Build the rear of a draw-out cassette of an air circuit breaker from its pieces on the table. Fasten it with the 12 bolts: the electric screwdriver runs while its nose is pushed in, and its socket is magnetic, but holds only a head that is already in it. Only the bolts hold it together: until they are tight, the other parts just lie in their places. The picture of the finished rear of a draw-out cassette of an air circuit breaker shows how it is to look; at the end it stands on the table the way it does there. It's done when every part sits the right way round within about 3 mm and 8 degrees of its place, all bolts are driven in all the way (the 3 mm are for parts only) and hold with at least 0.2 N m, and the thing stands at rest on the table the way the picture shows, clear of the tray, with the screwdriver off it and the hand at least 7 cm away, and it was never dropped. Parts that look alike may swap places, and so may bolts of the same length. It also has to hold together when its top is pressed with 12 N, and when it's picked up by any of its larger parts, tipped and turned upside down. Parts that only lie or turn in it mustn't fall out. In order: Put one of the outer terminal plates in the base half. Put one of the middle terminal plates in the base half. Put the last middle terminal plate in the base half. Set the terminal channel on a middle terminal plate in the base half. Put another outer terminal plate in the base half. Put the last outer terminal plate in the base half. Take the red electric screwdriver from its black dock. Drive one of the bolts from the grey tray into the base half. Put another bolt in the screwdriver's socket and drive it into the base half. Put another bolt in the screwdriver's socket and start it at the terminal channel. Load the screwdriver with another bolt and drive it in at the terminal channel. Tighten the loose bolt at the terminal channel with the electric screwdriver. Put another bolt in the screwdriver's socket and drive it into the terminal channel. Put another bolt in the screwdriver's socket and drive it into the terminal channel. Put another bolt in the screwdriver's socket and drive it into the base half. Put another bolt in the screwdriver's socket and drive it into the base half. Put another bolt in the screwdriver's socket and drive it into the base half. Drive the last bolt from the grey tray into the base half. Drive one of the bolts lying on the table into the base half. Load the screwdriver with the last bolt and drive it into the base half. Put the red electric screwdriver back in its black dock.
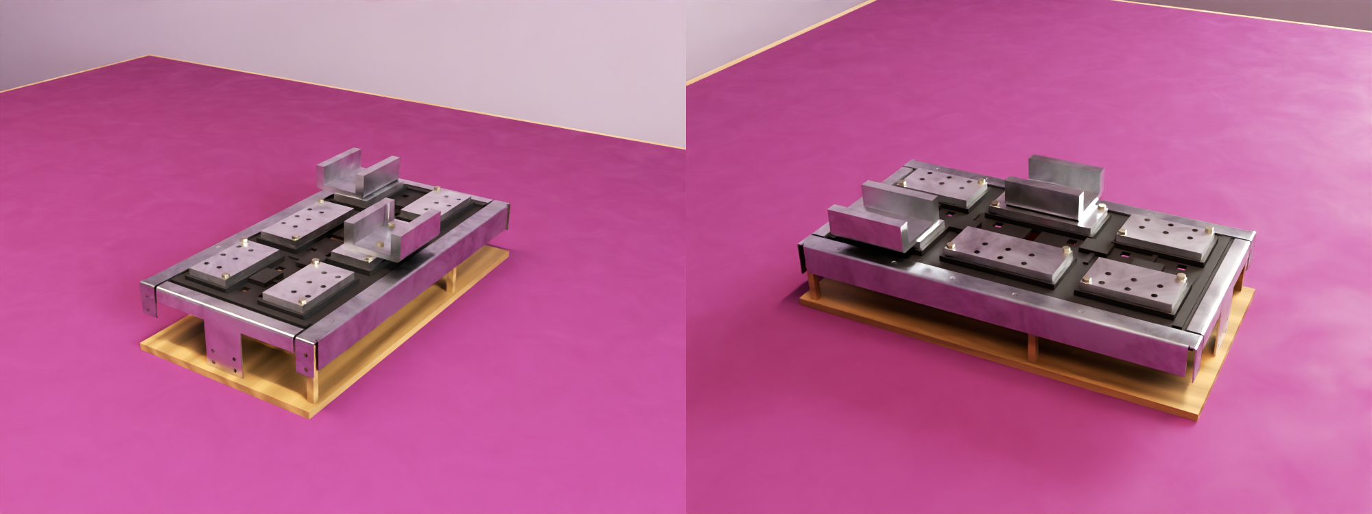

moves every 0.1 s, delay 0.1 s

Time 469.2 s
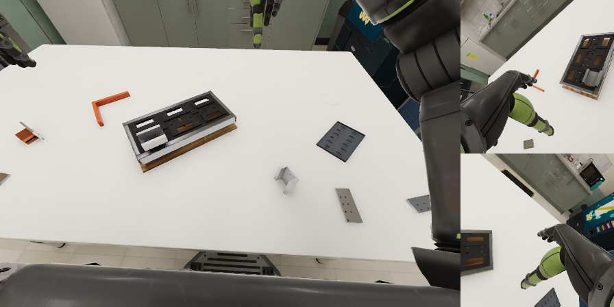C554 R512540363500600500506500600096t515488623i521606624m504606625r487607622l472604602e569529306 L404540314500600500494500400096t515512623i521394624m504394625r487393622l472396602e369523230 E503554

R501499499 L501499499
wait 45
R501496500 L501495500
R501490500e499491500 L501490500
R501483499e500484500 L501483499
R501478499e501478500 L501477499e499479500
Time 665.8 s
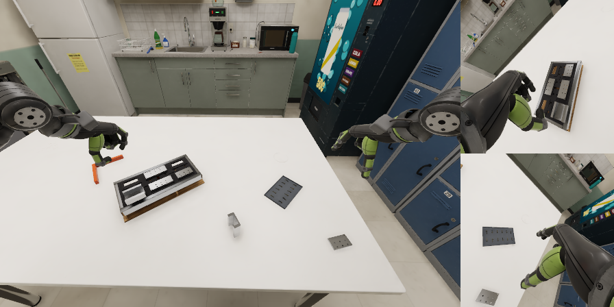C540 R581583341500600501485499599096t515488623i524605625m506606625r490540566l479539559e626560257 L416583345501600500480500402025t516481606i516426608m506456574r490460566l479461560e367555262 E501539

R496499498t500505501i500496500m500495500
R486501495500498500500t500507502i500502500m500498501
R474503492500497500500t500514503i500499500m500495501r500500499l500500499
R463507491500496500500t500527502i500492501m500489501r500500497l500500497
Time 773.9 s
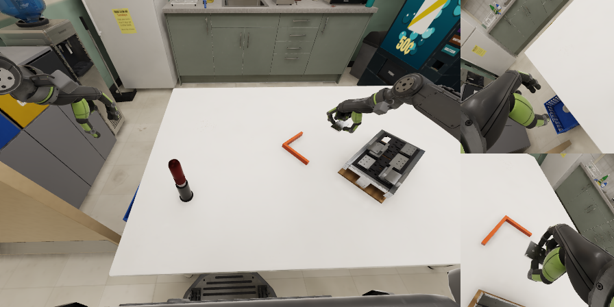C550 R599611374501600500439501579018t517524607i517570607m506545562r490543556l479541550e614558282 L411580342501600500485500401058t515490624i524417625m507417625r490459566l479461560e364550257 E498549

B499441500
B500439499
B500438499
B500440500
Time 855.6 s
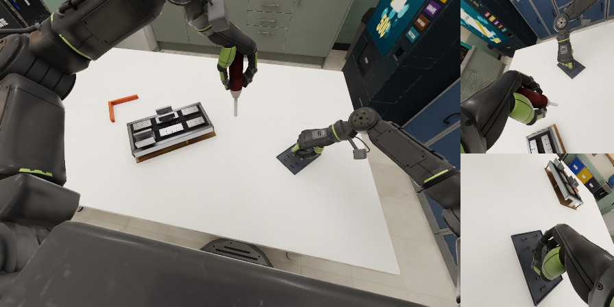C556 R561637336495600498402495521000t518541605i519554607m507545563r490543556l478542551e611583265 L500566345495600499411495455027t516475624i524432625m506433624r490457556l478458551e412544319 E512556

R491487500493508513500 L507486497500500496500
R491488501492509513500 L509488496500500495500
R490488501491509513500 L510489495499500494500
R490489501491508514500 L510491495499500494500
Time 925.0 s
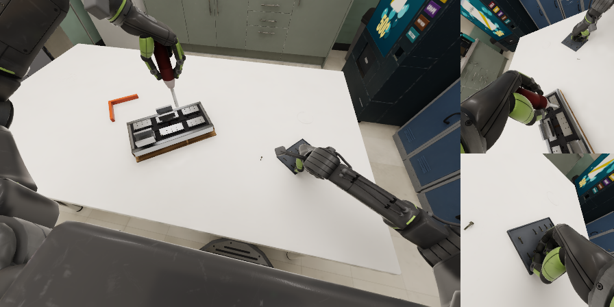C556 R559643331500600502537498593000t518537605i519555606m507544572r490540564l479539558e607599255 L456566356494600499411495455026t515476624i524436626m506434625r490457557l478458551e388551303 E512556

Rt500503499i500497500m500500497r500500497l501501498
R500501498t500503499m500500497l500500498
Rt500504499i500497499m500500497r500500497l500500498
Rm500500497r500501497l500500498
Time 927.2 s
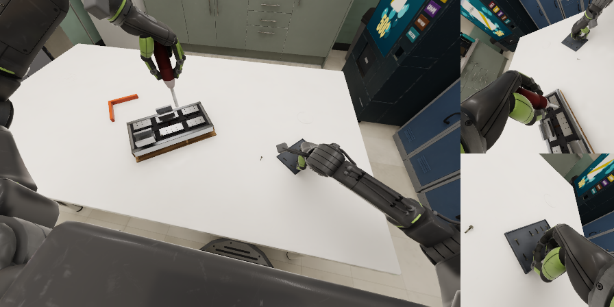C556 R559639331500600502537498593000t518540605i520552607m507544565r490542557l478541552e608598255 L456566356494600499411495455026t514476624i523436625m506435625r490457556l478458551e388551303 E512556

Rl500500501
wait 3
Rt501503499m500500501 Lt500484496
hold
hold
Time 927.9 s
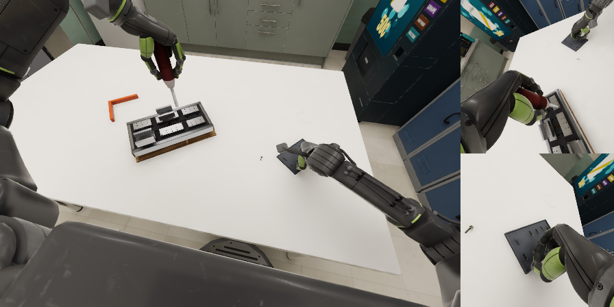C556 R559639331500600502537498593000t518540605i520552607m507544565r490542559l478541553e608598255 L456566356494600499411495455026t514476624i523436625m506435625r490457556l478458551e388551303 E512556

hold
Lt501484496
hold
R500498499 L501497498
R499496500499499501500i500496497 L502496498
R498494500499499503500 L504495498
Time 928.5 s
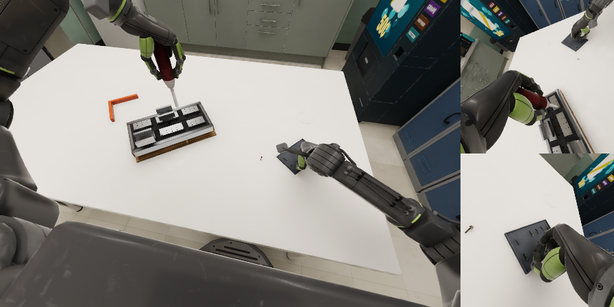C556 R559639331500600502537498593000t518540606i520552608m507544566r490542559l478541553e608598255 L456566356494600499411495455026t514476624i523436625m506434625r490457556l478458551e388551303 E512556

R496492501498498506500 L509492497500500499500
R495488501497496509500 L514489496500500498500
R493486502496494512500 L520487494500500497500
R492486502495493515500t500502499 L524487492500500497500
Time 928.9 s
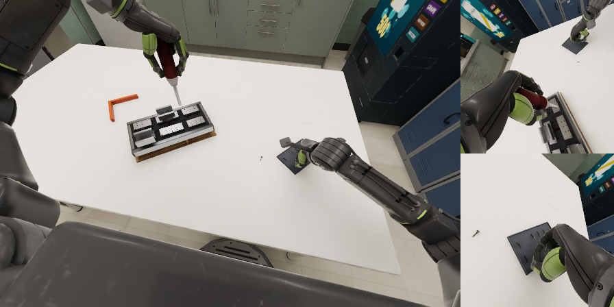C556 R558636331494600499534503594000t518540606i519552607m507544566r490542559l478541553e609596256 L459564355495600499411495455026t514476624i523436625m506434625r490457556l478458551e389550305 E512556

R492487503495493516500 L526489491500500496500
R492487503495493516500 L527491491500500496500
R491488503495493517500 L527492492500500496500
R490488503496493517500 L527494492500500497500
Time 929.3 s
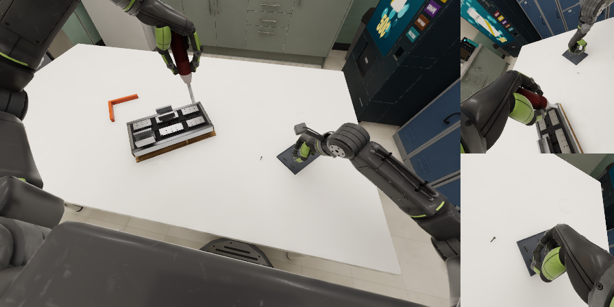C556 R552630332470595489521518596000t518540606i519552607m507544566r490542559l478541553e610594255 L471560352501600499411500455026t514476624i523436625m506434625r490457556l478458551e394550308 E512556

R490488503497493517500 L527495492500500497500i499508498
R489488503497493517500 L527495491500500496500
R488489503497494517500 L527494491500500496500e512496508
R487490503498495517500 L527496492500500497500
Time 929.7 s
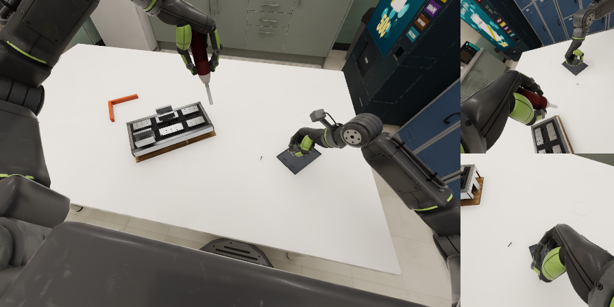C556 R547625334449584480505526596000t518540606i519552607m507544566r490542559l478541553e610594256 L483558349506600498411505455026t514476624i524436625m506434625r490457556l478458551e399549312 E512556

R488490503498495517500 L527497492501500497500
R488490503498495518500 L527498491500500496500
R487491503499495518500 L527497492500500496500
R487492503499495518500 L527497492500500497500
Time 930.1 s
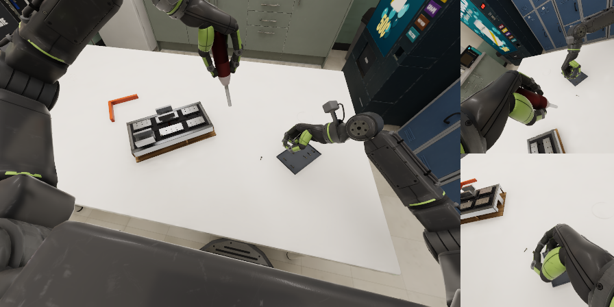C556 R542621335434570473492529595000t518540606i519552607m507544566r490542559l478541553e607596257 L493557346510599499411509455026t514476624i524436626m506434625r490457556l478458551e405548316 E512556

R487491503499496518500 L527497492500500496500
R486491503499497518500t500502500 L527498491500500496500
R486492503500497518500e487511504 L525498492500500496500
R486492502500497518500 L522497493500500496500
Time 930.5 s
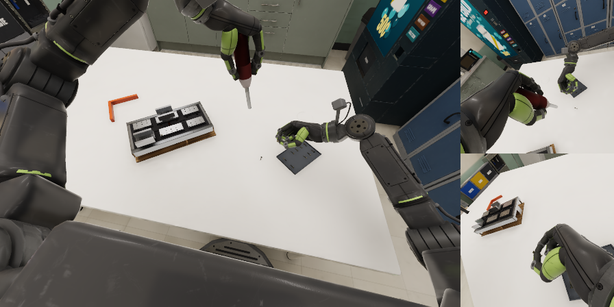C556 R535616337418547467476526594000t518540606i519552607m507544566r490542559l478541553e602602258 L507557342516599498412514455026t514476624i524436626m506434625r490457556l478458551e412549319 E512556

R486493502500498518500 L516497495
R486493502500498518500t500503499i501495496m500500499r500500499l501500499 L510498496
R487493501500498518500m500501498r500501498 L505497498501500499500
R488493501500499518500l500501498
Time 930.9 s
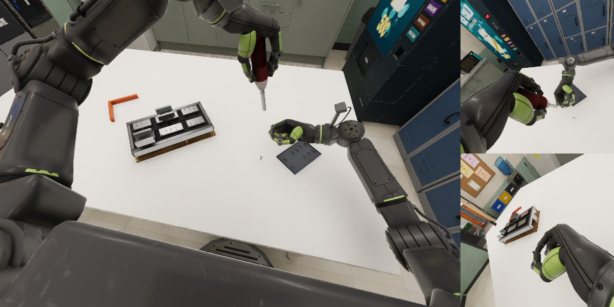C556 R529613338411526464468519593000t518540606i519552607m507544566r490542559l478541553e595607259 L514557340520598498412517455026t514476624i524436626m506434625r490457556l478458551e417549321 E512556

R488493502500499518500m500501498 L500498498
R489493502500500518500r499501499
R489493502500500517500
R490493502500500515500
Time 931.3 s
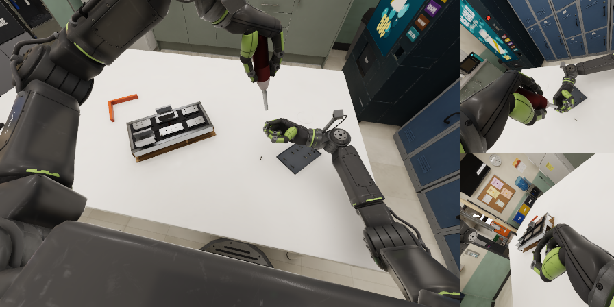C556 R524609339408498462462508592000t518540606i519552607m507545564r490543557l478542551e586613260 L515556340520598498413518455026t514476624i524436626m506434625r490457556l478458551e417549321 E512556

R492494501500500512500m500500499r500500499
R495496499500501507500
R497497499500501504500
hold
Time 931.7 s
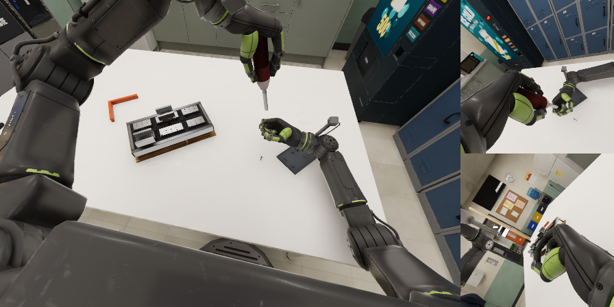C556 R520606340409483462461501592000t518540606i519552607m507545563r490543556l478542551e579616260 L515557340521598498413518455026t514476624i524436626m506434625r490457556l478458551e417549321 E512556

L500498499
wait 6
Li499509497
hold
hold
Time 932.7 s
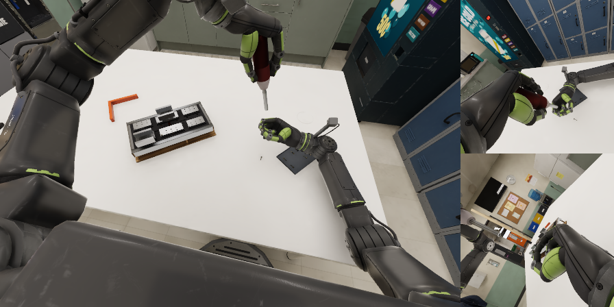C556 R520606340409481463462500592000t518540606i519552607m507545563r490543556l478542551e578617260 L515557340521598498413518455026t514476624i524436626m506434625r490457556l478458551e417549321 E512556

hold
Li498508498
hold
hold
hold
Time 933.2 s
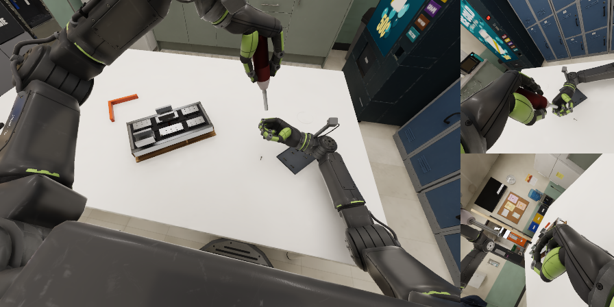C556 R520606340409481463462500592000t518540606i519552607m507545563r490543556l478542551e578617260 L515557340521598498413518455026t514476624i524436626m506435625r490457556l478458551e417549321 E512556

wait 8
Ri501494496
hold
L500498499500499500500t502484496
L501500499500499501500
L502501499499498502500
L503504500499495503500t501484496
L506510500499492506500e509492503
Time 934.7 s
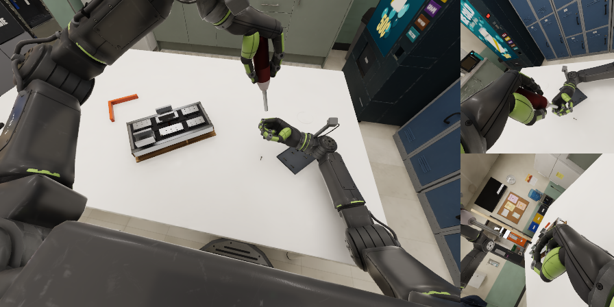C556 R520606340409481463462500592000t518540606i519552607m507545563r490543556l478542551e578617260 L516557340519598498413516453026t515477624i524436626m506435625r490457556l478458551e418548322 E512556

Re501498502 L510516500499488509500
L513521501499485511500
L513525501498484511500e526492505
L511519501499486509500
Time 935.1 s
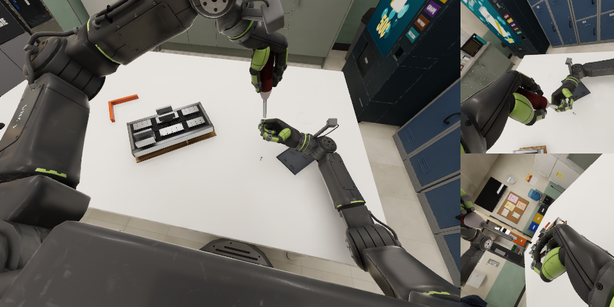C556 R520606340409481463462501592000t518540606i519552607m507545563r490543556l478542551e579616260 L519565341507600498421505439026t514476624i524436626m506435625r490457556l478458551e425546324 E512556

L507516500500490507500i499509497
L503509499500494504500
L501504499500497502500
L500501499
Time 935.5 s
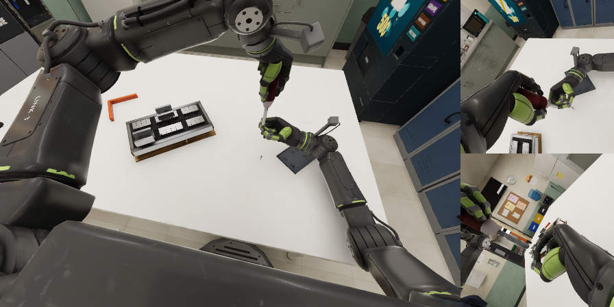C556 R520605340409481463462500592000t518540606i519552607m507545563r490543556l478542551e579616260 L522571342498600497431496428026t514476624i524436626m506435625r490457556l478458551e432543325 E512556

hold
hold
hold
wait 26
R500498500500499499500
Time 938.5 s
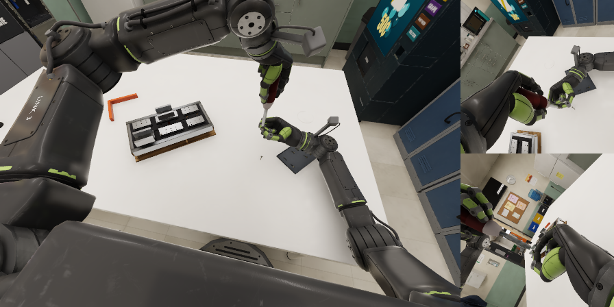C556 R520605340409481463462500592000t518540606i519552607m507545563r490543556l478542551e579616260 L522572342497600497432496427026t514476624i524436625m506435625r490457556l478458551e433543325 E512556

R500497502500497498500
R500496503500497497500
R500495502500497497500
R500495501500497498500
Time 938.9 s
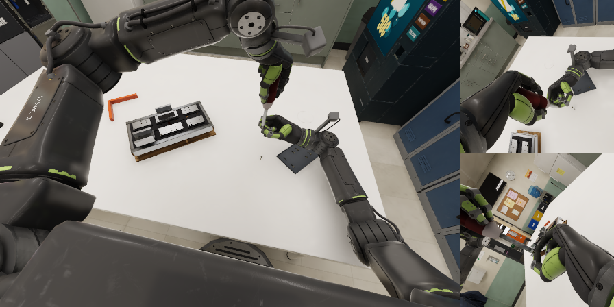C556 R520604341410483460459502591000t518540606i519552607m507545563r490543556l478542551e579615263 L522572342497600497432496427026t514476624i524436625m506435625r490457556l478458551e433543325 E512556

R500496500
hold
R499498499
hold
R499498498
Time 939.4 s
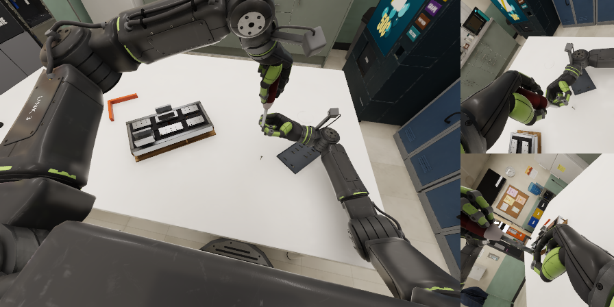C556 R520603342411484458457502590000t518540606i519552607m507545563r490543556l478542551e580613265 L522572342497600497432496427026t514476624i524436625m506435625r490457556l478458551e433543325 E512556

hold
R500498498
R501498499
R500498500
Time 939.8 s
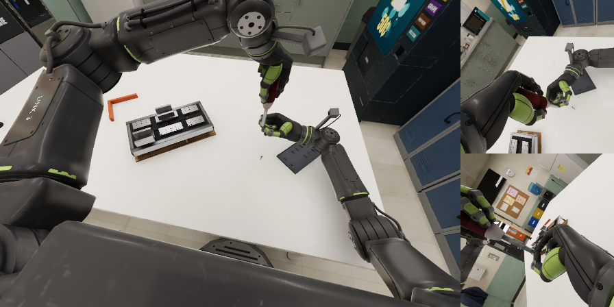C556 R520603341411484458457502590000t518540606i519552607m507545563r490543556l478542551e580613264 L522572342497600497432496427026t514476624i524436625m506435625r490457556l478458551e433543325 E512556

R499498501
R498497500
R498497499
R498498497
